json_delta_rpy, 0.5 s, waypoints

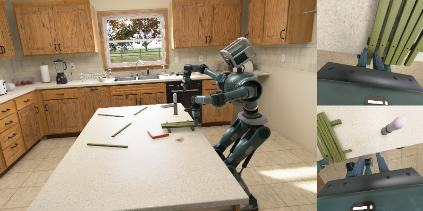R 423 -265 262, 17 0 -98, 0 -100 0, 36. L 403 87 48, 1 0 -100, -9 -100 0, 17. Base. Camera 789 1694 662, -6 -96 -26, -100 7 -5

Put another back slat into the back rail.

{"right": {"position": {"x": -0.1, "y": 0.0, "z": 0.1}}, "left": {"position": {"x": -0.1, "y": -0.7, "z": -10.2}, "rotation": {"roll": 0.0, "pitch": 0.5, "yaw": 0.0}, "grip": 0.00}}
